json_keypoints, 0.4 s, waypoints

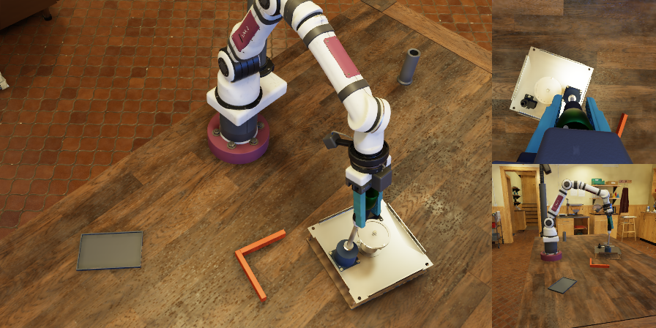R 463 -96 1012, 26 -2 -97, -6 -100 0, 34. Camera 673 -657 1880, -42 44 -79, 70 71 2
{"arm": {"points": [432.2, -93.7, 1128.1, 464.5, -68.8, 1012.1, 461.1, -122.6, 1012.1]}}

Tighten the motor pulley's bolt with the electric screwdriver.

{"arm": {"points": [431.4, -92.8, 1124.2, 462.8, -85.0, 1008.2, 461.5, -105.0, 1008.3]}}
